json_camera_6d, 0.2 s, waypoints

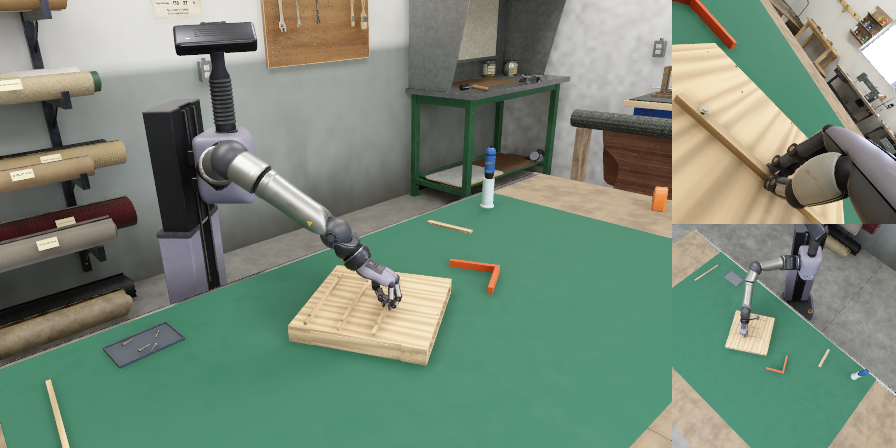R 117 179 1183, 14 91 40, 90 5 -42, 0, tips 13 33 104, 20 44 106, 6 45 105, -8 34 53. Base. Camera 654, -4 -93 -37
{"arm": {"position": [0.117, 0.179, 1.183], "rotation": [0.403, -0.417, 0.815, 0.905, 0.047, -0.423], "gripper": 0.000, "thumb": [0.013, 0.033, 0.104], "index": [0.020, 0.044, 0.106], "middle": [0.006, 0.045, 0.105], "ring": [-0.008, 0.034, 0.053]}, "base": [0.000, 0.000, 0.000]}

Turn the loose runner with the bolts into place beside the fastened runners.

{"arm": {"position": [0.116, 0.180, 1.183], "rotation": [0.402, -0.416, 0.815, 0.905, 0.048, -0.422], "gripper": 0.004, "thumb": [0.013, 0.030, 0.104], "index": [0.020, 0.047, 0.106], "middle": [0.006, 0.048, 0.105], "ring": [-0.009, 0.034, 0.053]}, "base": [0.000, 0.000, 0.000]}
